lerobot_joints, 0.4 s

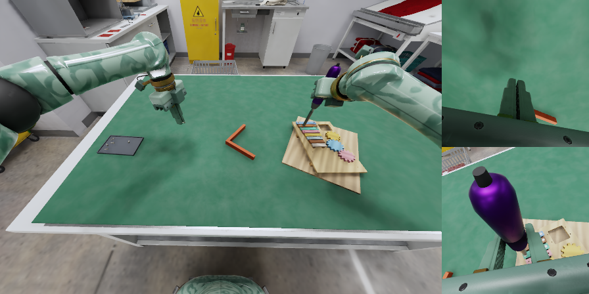R joints 84 57 -60 107 66 -91 -96, 676 -341 183, 76 -16 -63, -20 -98 0, 31. L joints 110 26 -95 68 136 -104 140, 629 146 116, -7 -15 -99, 91 -41 0, 2. Torso joints 188. Base. Head 0 50. Camera 215 0 455, 65 0 -76, 0 -100 0
{"right_j1.pos": 84.1, "right_j2.pos": 56.7, "right_j3.pos": -59.6, "right_j4.pos": 106.8, "right_j5.pos": 66.3, "right_j6.pos": -90.8, "right_j7.pos": -95.7, "right_grip.pos": 28, "left_j1.pos": 110.2, "left_j2.pos": 25.8, "left_j3.pos": -94.7, "left_j4.pos": 68.2, "left_j5.pos": 136.5, "left_j6.pos": -103.7, "left_j7.pos": 140.3, "left_grip.pos": 1, "t1.pos": 188.0, "forward.pos": 0.0, "left.pos": 0.0, "turn_left.pos": 0.0, "pan.pos": 0.0, "tilt.pos": 49.7}

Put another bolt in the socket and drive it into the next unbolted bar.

{"right_j1.pos": 84.5, "right_j2.pos": 56.6, "right_j3.pos": -59.4, "right_j4.pos": 107.0, "right_j5.pos": 66.8, "right_j6.pos": -91.4, "right_j7.pos": -95.5, "right_grip.pos": 0, "left_j1.pos": 110.1, "left_j2.pos": 25.8, "left_j3.pos": -94.7, "left_j4.pos": 68.3, "left_j5.pos": 136.4, "left_j6.pos": -103.6, "left_j7.pos": 140.3, "left_grip.pos": 0, "t1.pos": 188.3, "forward.pos": -0.2, "left.pos": 0.0, "turn_left.pos": 0.0, "pan.pos": 0.1, "tilt.pos": 49.7}
